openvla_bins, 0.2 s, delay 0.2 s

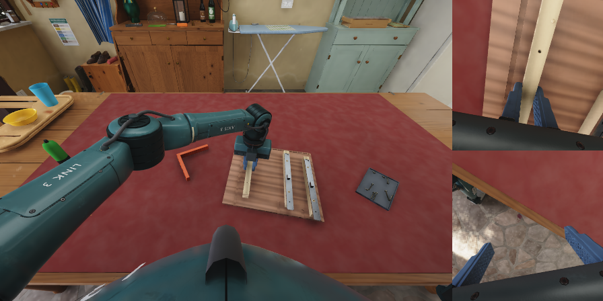R 490 261 346, 2 69 72, 72 -51 47, 110. L 84 57 625, -1 71 71, 98 14 -13, 18. Base. Head 0 45. Camera 520, 0 -71 -71

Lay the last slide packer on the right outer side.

128 128 128 128 128 128 255 128 128 128 128 128 128 0 128 128 128 128 128
